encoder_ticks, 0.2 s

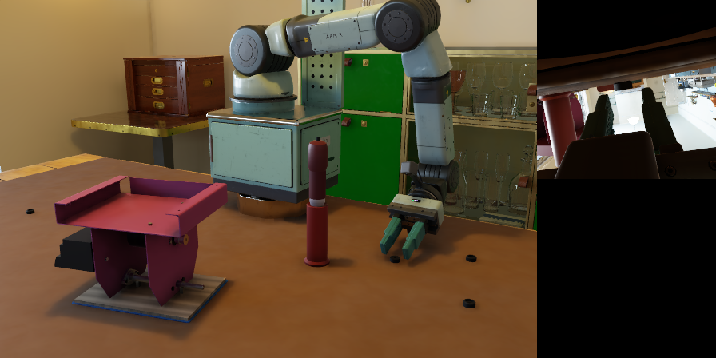R joints -84 76 14 102 -90 78 -3, 156 381 27, 91 -2 -42, 2 100 0, 33. Camera 1062 734 417, -79 -56 -26, -57 82 -2
1089,2909,2207,3214,1022,2941,2019,33

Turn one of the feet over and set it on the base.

1087,2916,2206,3209,1021,2940,2022,32
